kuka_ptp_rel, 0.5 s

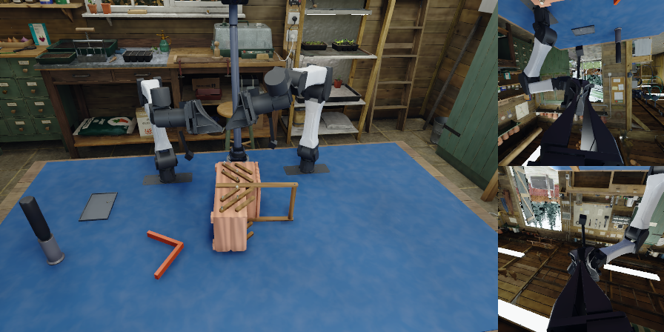R joints 15 -43 141 -22 31 -3, 272 -92 322, 25 96 13, -93 28 -26, 1. L joints 41 1 81 42 34 -44, 279 -59 333, -20 -93 -30, 92 -28 26, 15. Camera 1113 -134 744, -82 14 -55, 15 99 2

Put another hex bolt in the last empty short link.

R: GRIP(0.0)
L: PTP_REL {A1 1.38, A2 0.53, A3 0.39, A4 -2.11, A5 0.49, A6 1.11}
L: GRIP(15.4)
